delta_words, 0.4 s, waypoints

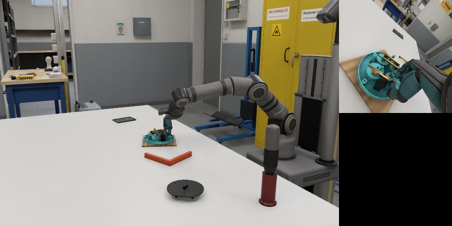R -15 412 1307, -9 100 -1, -26 -1 97, 8, tips 15 25 91, 15 54 92, 5 36 63. Base. Camera 448, 0 23 97, 100 1 0

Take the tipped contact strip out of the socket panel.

R right 2 down 2 near 1 tipaway 3 ccw 8 tipright 9 open 1t500500499i500500500m500500500 B500500500
